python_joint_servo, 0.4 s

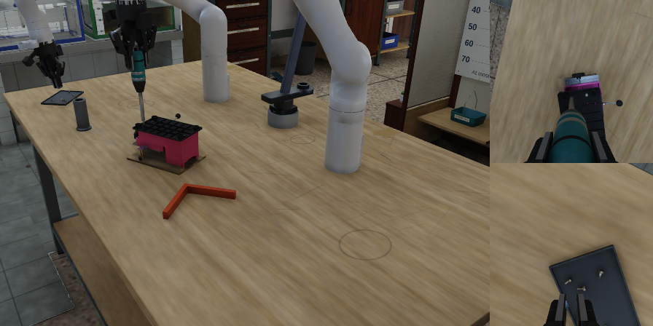R joints -26 53 10 66 -8 69 62, 552 -618 83, -12 6 -99, 44 -89 -11, 10. L joints 45 33 8 67 -4 81 36, 471 -19 279, 0 0 -100, -96 -30 0, 36. Camera 906 1118 586, -50 -74 -46, -83 56 0
right.servo_j([-0.450, 0.921, 0.172, 1.156, -0.138, 1.203, 1.078])
right.gripper.move(0.010)
left.servo_j([0.783, 0.573, 0.147, 1.165, -0.075, 1.407, 0.624])
left.gripper.move(0.036)

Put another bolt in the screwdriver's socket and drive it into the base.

right.servo_j([-0.427, 0.961, 0.223, 1.175, -0.131, 1.067, 0.978])
left.servo_j([0.783, 0.573, 0.147, 1.163, -0.075, 1.410, 0.624])
left.gripper.move(0.027)
